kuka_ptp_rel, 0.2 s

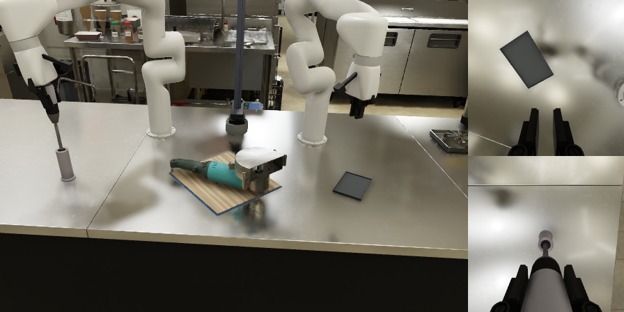R joints 31 4 -68 104 14 82 -130, 457 -560 291, 0 22 -98, 100 0 0, 38. L joints -37 -35 20 141 11 72 -84, 365 400 260, 0 1 -100, -87 -50 0, 15. Camera 1468 48 674, -88 -3 -48, -5 100 3

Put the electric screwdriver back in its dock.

R: PTP_REL {A1 -0.76, A2 0.84, A3 0.52, A4 3.16, A5 1.35, A6 -3.34, A7 -1.53}
R: GRIP(0.0)
